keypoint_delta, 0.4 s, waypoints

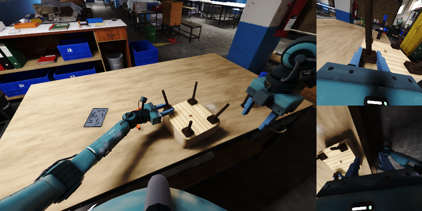R 311 315 287, 0 100 0, 34 0 -94, 56. L 54 463 494, 87 8 48, 48 -1 -88, 39. Base. Head 0 42. Camera 572, 0 67 74, 100 0 0

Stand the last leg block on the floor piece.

L501502500481501535519500466 B500500500 E499500
